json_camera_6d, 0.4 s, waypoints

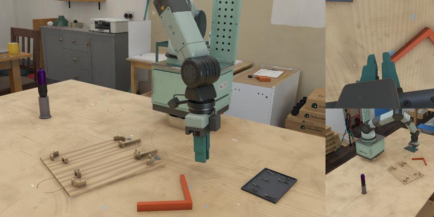R 103 124 862, 5 96 28, -48 27 -83, 12. Camera 485, 2 -95 -33
{"arm": {"position": [0.103, 0.124, 0.862], "rotation": [0.875, 0.093, -0.476, -0.482, 0.271, -0.833], "gripper": 0.012}}

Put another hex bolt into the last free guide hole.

{"arm": {"position": [0.243, 0.153, 0.871], "rotation": [0.668, -0.259, -0.698, -0.657, 0.236, -0.716], "gripper": 0.012}}
